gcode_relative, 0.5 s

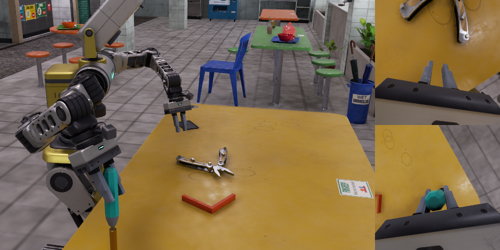R 177 -756 274, 40 -24 -88, -52 -86 0, 30. L 383 115 103, 16 -27 -95, -87 -49 -1, 23. Base. Camera 271 -1623 747, 7 94 -34, 100 -7 1

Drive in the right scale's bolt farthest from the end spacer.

T1 G91 G1 X17.0 Y34.2 Z17.1 A0.2 B0.1 C3.1 S20.1
